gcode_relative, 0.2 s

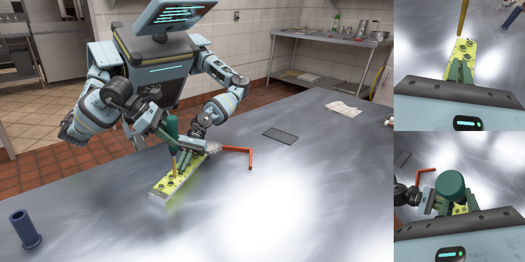R 623 -240 231, 46 55 -70, 77 -64 0, 29. L 571 -185 65, 44 -77 -46, -87 -50 0, 7. Base. Camera 1145 -542 601, -70 52 -49, 60 80 0

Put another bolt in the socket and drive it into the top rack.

T1 G91 G1 X0.3 Y-0.6 Z5.3 A0.0 B0.0 C0.0 S0.0
T2 G91 G1 X-5.3 Y10.0 Z13.0 A0.0 B0.0 C0.0 S8.6
